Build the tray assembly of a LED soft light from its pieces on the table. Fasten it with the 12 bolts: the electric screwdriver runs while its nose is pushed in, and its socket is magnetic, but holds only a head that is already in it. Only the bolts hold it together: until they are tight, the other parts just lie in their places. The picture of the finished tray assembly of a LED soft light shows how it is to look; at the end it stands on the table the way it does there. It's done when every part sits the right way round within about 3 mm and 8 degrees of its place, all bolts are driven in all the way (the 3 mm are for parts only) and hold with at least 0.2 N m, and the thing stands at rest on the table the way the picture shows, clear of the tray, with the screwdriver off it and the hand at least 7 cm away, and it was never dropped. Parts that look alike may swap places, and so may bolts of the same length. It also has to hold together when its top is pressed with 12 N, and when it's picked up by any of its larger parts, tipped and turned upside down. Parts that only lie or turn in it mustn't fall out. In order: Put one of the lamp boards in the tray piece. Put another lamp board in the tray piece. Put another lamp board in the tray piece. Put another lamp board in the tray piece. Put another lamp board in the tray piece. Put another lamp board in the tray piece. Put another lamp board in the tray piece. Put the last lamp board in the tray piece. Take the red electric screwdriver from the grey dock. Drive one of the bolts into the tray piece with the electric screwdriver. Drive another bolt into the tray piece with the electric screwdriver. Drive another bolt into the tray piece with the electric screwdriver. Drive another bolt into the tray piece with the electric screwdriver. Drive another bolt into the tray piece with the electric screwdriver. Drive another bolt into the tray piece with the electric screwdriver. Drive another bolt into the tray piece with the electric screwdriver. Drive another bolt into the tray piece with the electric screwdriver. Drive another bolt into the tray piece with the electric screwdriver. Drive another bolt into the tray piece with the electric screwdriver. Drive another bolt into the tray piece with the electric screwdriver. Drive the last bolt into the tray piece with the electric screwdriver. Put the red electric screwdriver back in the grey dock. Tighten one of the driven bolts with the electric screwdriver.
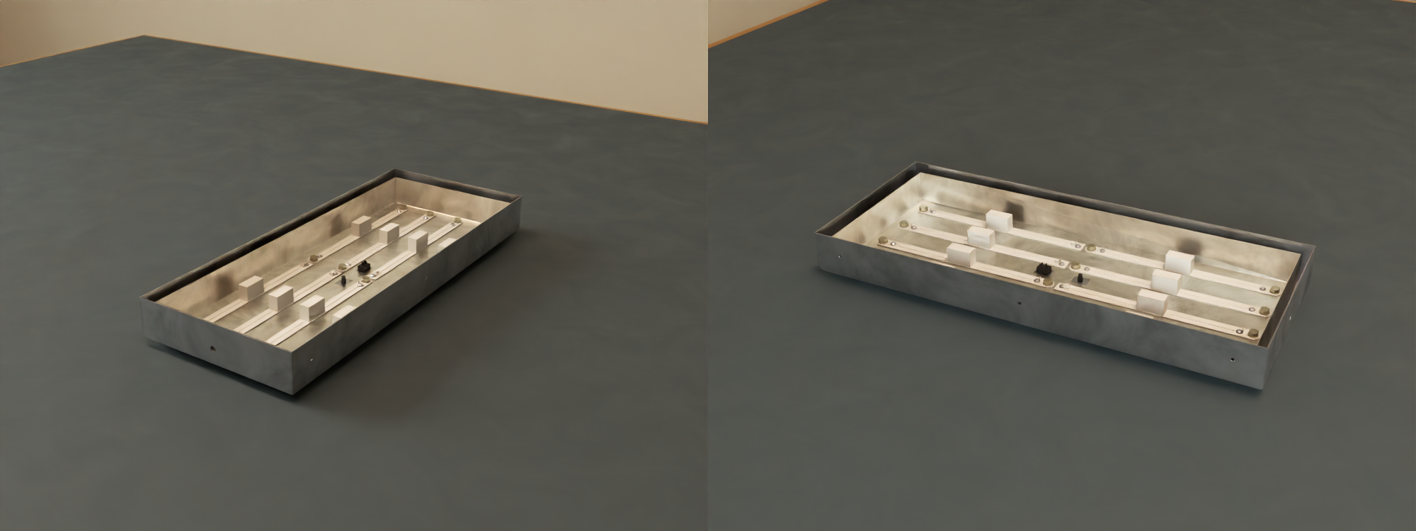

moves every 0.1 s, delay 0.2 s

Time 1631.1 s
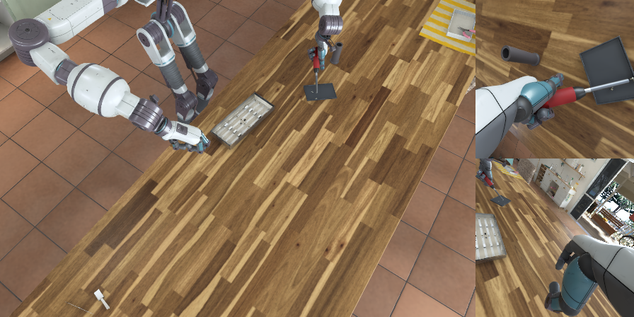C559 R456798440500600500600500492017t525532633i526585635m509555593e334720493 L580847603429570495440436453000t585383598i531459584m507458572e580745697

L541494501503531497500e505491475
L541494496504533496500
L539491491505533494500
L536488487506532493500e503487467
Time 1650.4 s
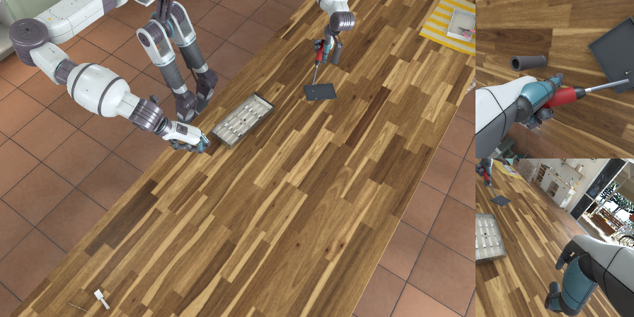C559 R456798440500600500600500492017t525532633i526585635m509555593e333720493 L583840613419558508446429455000t585383598i531459584m507458571e577757702

L464506487497470505500
L471508486498475504500
L483508490498485502500
L493507495499493500500
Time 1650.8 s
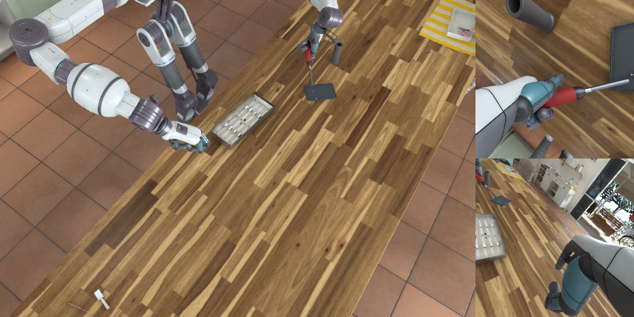C559 R456797441501600500600499492017t525532633i526585635m509555593e334720493 L567843608420551468476424439000t585383598i531459584m507458571e572761715

L499504498
hold
hold
hold
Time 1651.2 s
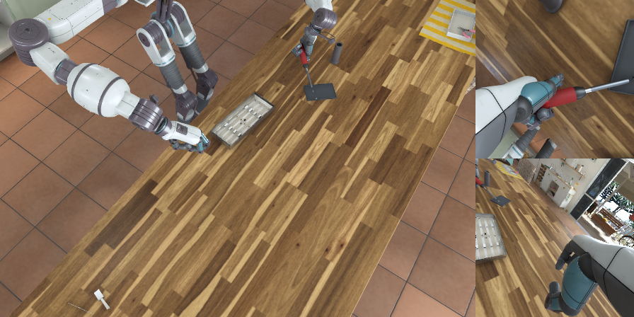C559 R456798440500600500600500492017t525532633i526585635m509555593e334720493 L562846604425549456486423437000t585383598i531459584m507458571e570763717

hold
L500500500500500498500
hold
L500499500
hold
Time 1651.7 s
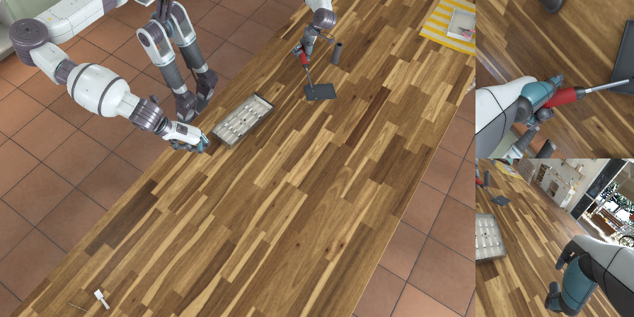C559 R456798440500600500600500492017t525532633i526585635m509555593e334720493 L562846604425550456485423438000t585383598i531459584m507458571e570763717

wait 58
L501500500
L501501499
L502503497
L503504495
L503503495
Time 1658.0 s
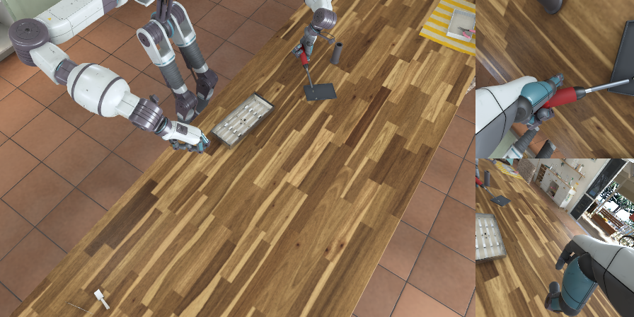C559 R456797440500600500600500492017t525532633i526585635m509555593e334720493 L563846604425550456485423438000t585383598i531459584m507458571e570763717

L503502496
L502501496
L502500496
L501500496
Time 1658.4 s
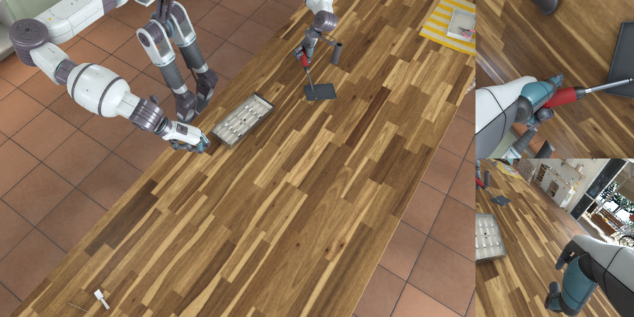C559 R457798440500600500600500492017t525532633i526585635m509555593e334720493 L564848602425550456485423438000t585383598i531459584m507458571e571764715

L501501496e503498495
L501501497
L502501498
L501501497
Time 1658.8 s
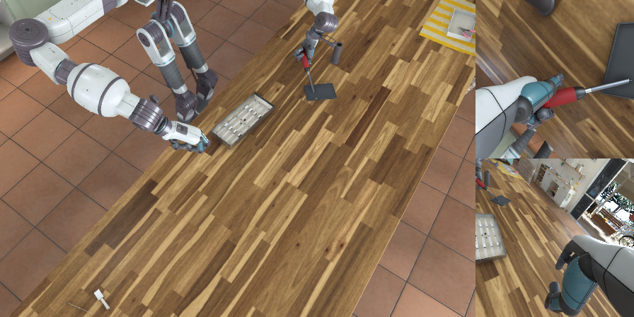C559 R456798440500600500600500492017t525532633i526585635m509555593e334720493 L564848601425550456485423438000t585383598i531459584m507458571e571765713

L501501496
L502500495
L504500494
L504499493
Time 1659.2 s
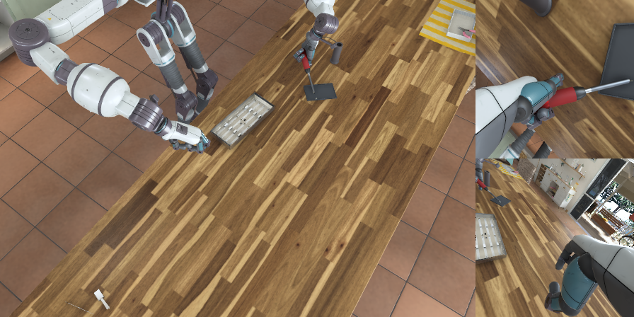C559 R456797441500600500600500492017t525532633i526585635m509555593e333720493 L565849599425550456485423438000t585383598i531459584m507458571e572765712

L504499492
L505499492
L505500492
L504500493
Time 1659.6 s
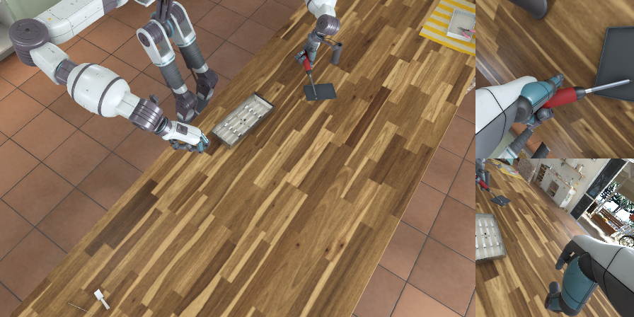C559 R456798440500600500600500492017t525532633i526585635m509555593e334720493 L567849596425550456485423438000t585383598i531459584m507458571e572765709

L503500493
L503499495
L503499497
hold
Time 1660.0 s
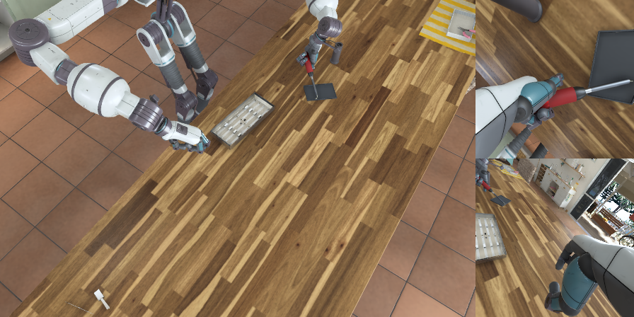C559 R456798440500600500600500492017t525532633i526585635m509555593e334720493 L568849593425550456485423438000t585383598i531459584m507458571e573766706

hold
hold
hold
hold
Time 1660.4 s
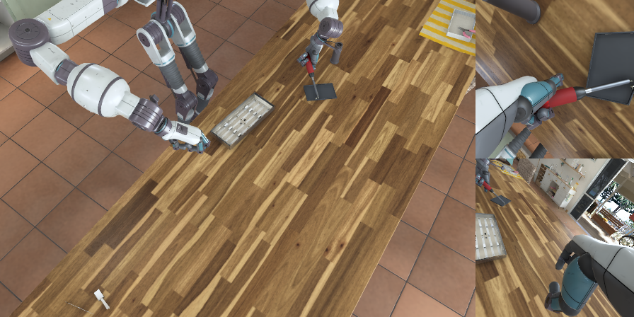C559 R456798440500600500600500492017t525532633i526585635m509555593e334720493 L569849593425550456485423438000t585383598i531459584m507458571e573766705

hold
hold
hold
hold
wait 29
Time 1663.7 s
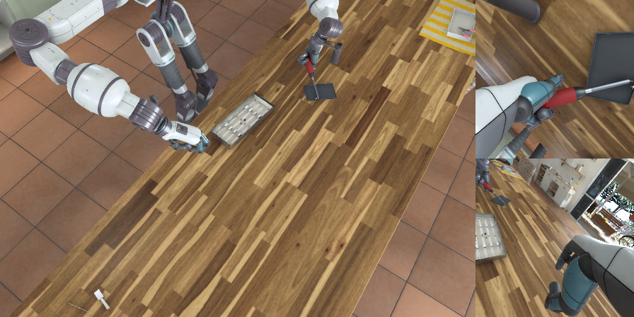C559 R456798440500600500600500492017t525532633i526585635m509555593e334720493 L569849593425550456485423438000t585383598i531459584m507458571e573766705

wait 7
L500499499
L500500498
L501500497
L501500496
L501499496
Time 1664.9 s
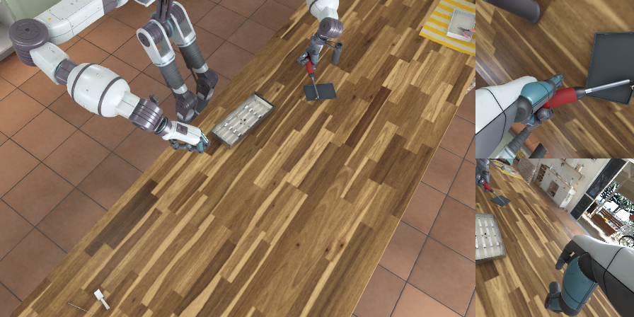C559 R456797440500600500600500492017t525532633i526585635m509555593e334720493 L569849592425550456485423438000t585383598i531459584m507458571e573766704

L500500497
L501500498
hold
L501499498
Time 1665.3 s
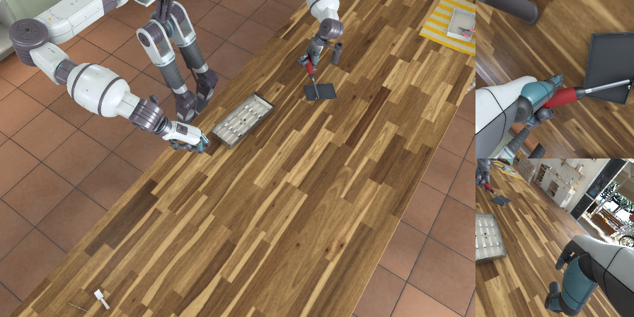C559 R456798440500600500600500492017t525532633i526585635m509555593e334720493 L569849591425550456485423438000t585383598i531459584m507458571e573767703

L500498498501501500500
hold
L500498499
L500498500
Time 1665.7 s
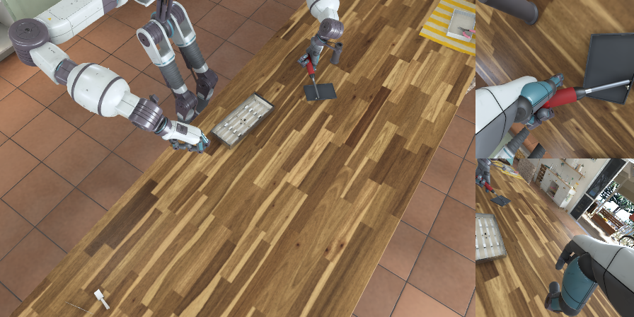C559 R456797441500600500600500492017t525532633i526585635m509555593e334720493 L570848591426550456485423438000t585383598i531459584m507458571e573767703

L500496500
L500495501
L499494502
L499493504
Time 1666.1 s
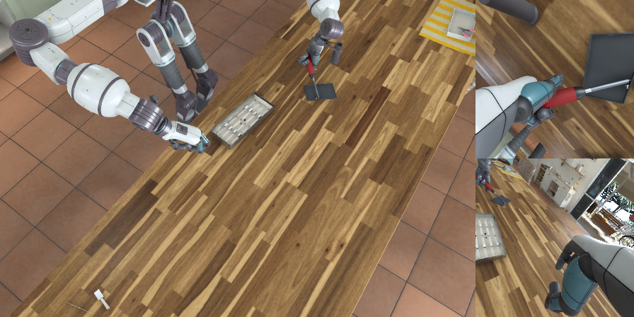C559 R456798440500600500600500492017t525532633i526585635m509555593e333720493 L570848590425550457485424437000t585383598i531459584m507458571e574766702

L498490506
L499490507
L499493505
L499496503
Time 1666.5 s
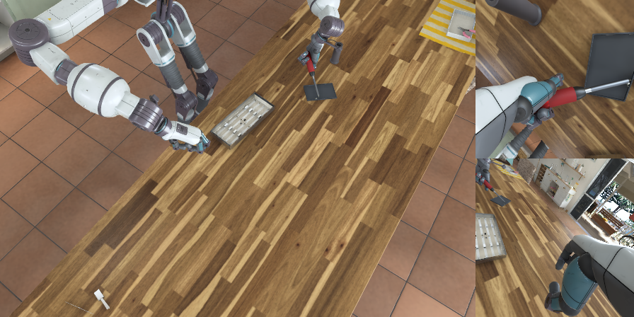C559 R456798440500600500600500492017t525532633i526585635m509555593e333720493 L569845592425550457485424437000t585383598i531459584m507458571e574765704

hold
L500499500
hold
hold
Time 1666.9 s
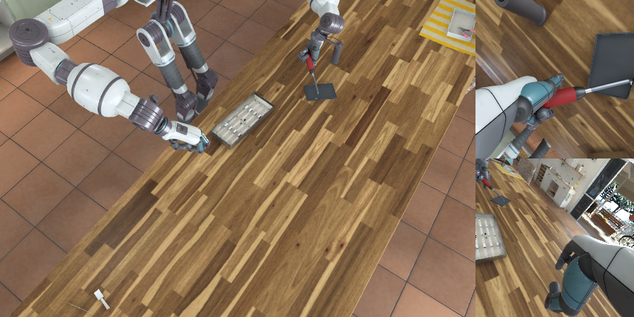C559 R456798440500600500600500492017t525532633i526585635m509555593e333720493 L569843593425550457485424437000t585383598i531459584m507458571e574764706

hold
hold
hold
hold
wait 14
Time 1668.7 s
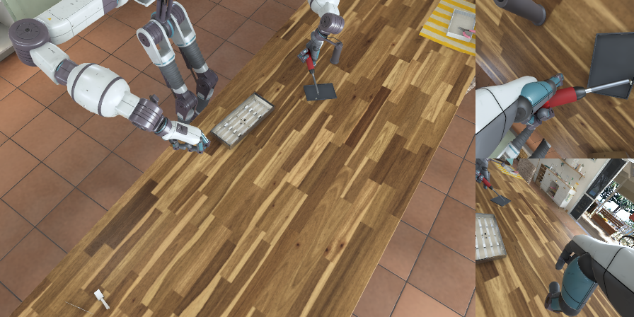C559 R456798440500600500600500492017t525532633i526585635m509555593e334720493 L569843593425550457485424437000t585383598i531459584m507458571e574764706

hold
hold
hold
hold
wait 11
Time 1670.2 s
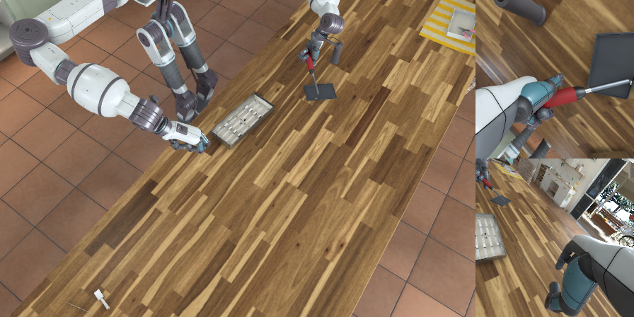C559 R456798440500600500600500492017t525532633i526585635m509555593e334720493 L569843593425550457485424437000t585383598i531459584m507458571e574764706

hold
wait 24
L500498500
L500492500
L500484501499503499500e503491500
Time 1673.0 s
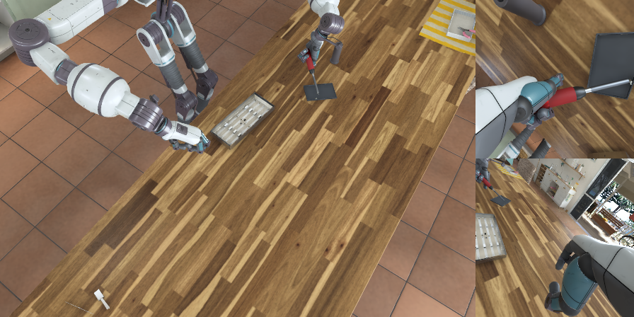C559 R456798440500600500600500492017t525532633i526585635m509555593e334720493 L569843593425550457485424437000t585383598i531459584m507458571e574764706

L499475504500511498500
L501472507501521497500
L508478508501528496500
L515486507502533496500
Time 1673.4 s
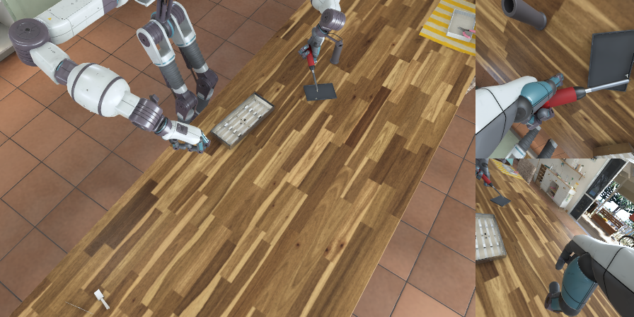C559 R457797441500600500600500492017t525532633i526585635m509555593e333720493 L568836595422551465478424439000t585383598i531459584m507458571e575761706

L521490504502535496500e510487467
L523491499503535495500
L523491494503535494500
L521492488503535494500e508477458
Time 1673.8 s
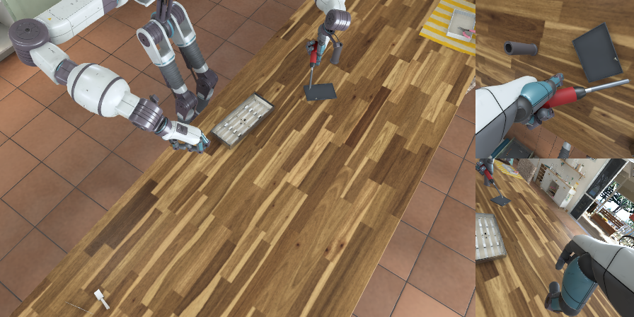C559 R456798440500600500600500492017t525532633i526585635m509555593e333720493 L575830599417555504449426455000t585383598i531459584m507458571e578756696

L521491483503534493500e508471456
L520489478502534492500
L515491474502534491500
L512491470502534490500e500484461
